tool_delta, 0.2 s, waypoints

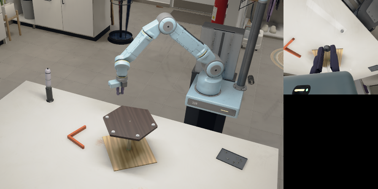R -59 1086 1640, 0 100 0, 89 0 46, 18. Base. Camera 1266, 3 56 83, 100 -6 0

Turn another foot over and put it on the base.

R469506464500500501496
